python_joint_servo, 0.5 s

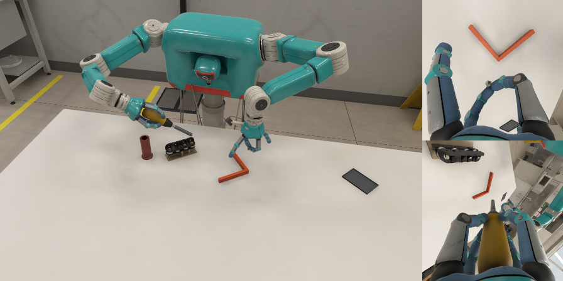R joints 67 44 -50 80 127 -72 -49, 492 -70 996, -24 82 -52, 14 55 82, 28, tips 0 -19 123, 21 0 122, 0 23 123, -21 0 122. L joints 97 66 -98 108 -79 70 -78, 451 264 909, 0 1 -100, -71 -70 -1, 0, tips 0 6 111, 84 0 117, 0 -6 111, -84 0 117. Torso joints 399. Base. Camera 1302 339 1649, -74 -20 -64, -27 96 2
right.servo_j([1.174, 0.774, -0.866, 1.404, 2.223, -1.263, -0.859])
right.gripper.move(0.028)
right.move_thumb(0.000, -0.019, 0.123)
right.move_index(0.021, 0.000, 0.122)
right.move_middle(0.000, 0.023, 0.123)
right.move_ring(-0.021, 0.000, 0.122)
left.servo_j([1.700, 1.159, -1.718, 1.886, -1.386, 1.228, -1.361])
left.gripper.move(0.000)
left.move_thumb(0.000, 0.006, 0.111)
left.move_index(0.084, 0.000, 0.117)
left.move_middle(0.000, -0.006, 0.111)
left.move_ring(-0.084, 0.000, 0.117)
torso.move(0.399)
base.move(0.000, 0.000, 0.000)

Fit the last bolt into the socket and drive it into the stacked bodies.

right.servo_j([1.178, 0.776, -0.864, 1.407, 2.225, -1.264, -0.854])
right.gripper.move(0.013)
right.move_thumb(0.001, 0.007, 0.106)
right.move_index(-0.014, -0.003, 0.096)
right.move_middle(0.003, -0.011, 0.101)
right.move_ring(0.012, -0.003, 0.099)
left.servo_j([1.725, 1.010, -1.652, 1.815, -1.361, 1.260, -1.897])
left.move_thumb(0.000, 0.004, 0.109)
left.move_middle(0.000, -0.003, 0.109)
torso.move(0.397)
